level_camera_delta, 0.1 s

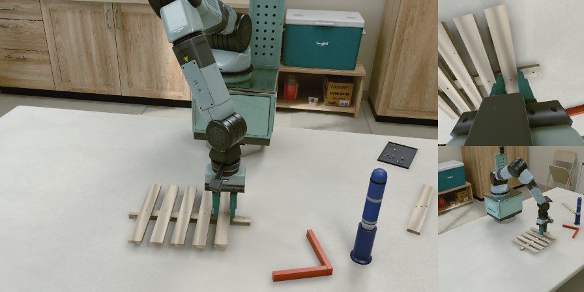R 23 648 859, 0 100 0, 100 0 -8, 30. Camera 682, 1 47 88, 100 -1 0

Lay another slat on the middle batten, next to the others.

R500500500500500500470
